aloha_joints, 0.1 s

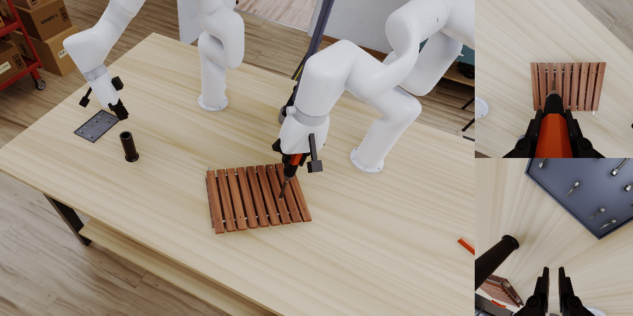R joints -15 8 -30 133 25 61 -8, 363 -544 89, 1 42 -91, -80 -54 -26, 13. L joints 29 -7 3 115 0 73 -113, 432 97 288, -1 0 -100, 58 -81 -1, 31. Camera 958 135 887, -59 -21 -78, -43 90 8
[0.512, -0.128, 0.044, 2.006, 0.007, 1.269, -1.971, 0.34, -0.268, 0.139, -0.517, 2.317, 0.432, 1.059, -0.146, 0.15]

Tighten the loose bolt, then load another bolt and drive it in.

[0.491, -0.139, 0.021, 2.039, 0.004, 1.246, -2.003, 0.00, -0.156, 0.211, -0.613, 2.234, 0.414, 0.993, 0.244, 0.10]
